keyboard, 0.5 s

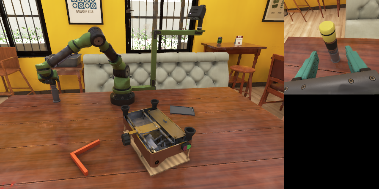R -560 362 992, -31 56 76, 93 0 38, 66. Camera 535, 0 42 91, 100 -1 0

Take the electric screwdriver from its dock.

> a15 f27 w36
